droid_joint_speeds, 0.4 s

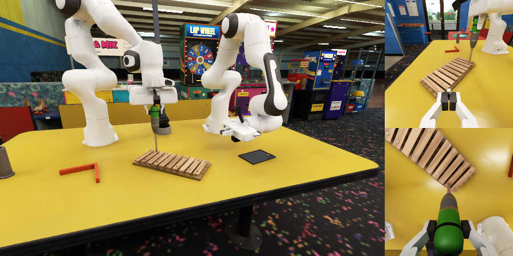R joints 34 -18 11 156 5 41 41, 332 -86 217, 0 0 -100, 1 -100 0, 36. L joints 1 23 -5 143 85 87 14, 452 193 134, 0 -99 -11, -100 0 0, 2. Camera 1155 -174 401, -91 29 -30, 30 95 1

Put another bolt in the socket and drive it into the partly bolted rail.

[-0.02, 0.13, -0.12, -0.20, 0.09, 0.22, -0.19, 1.00, 0.00, 0.00, 0.00, 0.00, 0.00, 0.00, 0.00, 1.00]
